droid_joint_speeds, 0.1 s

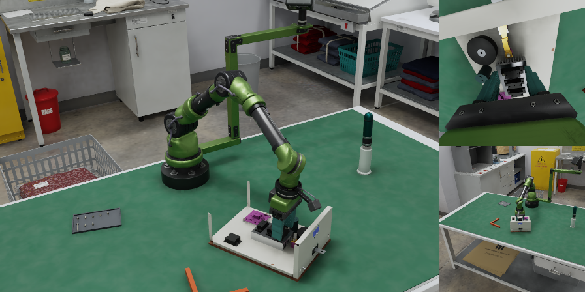R joints -18 47 -15 74 -12 79 133, 495 75 66, -10 -3 -99, 45 -89 -2, 54. Camera 1417 -569 905, -79 40 -46, 47 88 -4

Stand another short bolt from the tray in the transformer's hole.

[-0.01, -0.07, -0.02, -0.05, -0.06, 0.15, -0.05, 0.46]
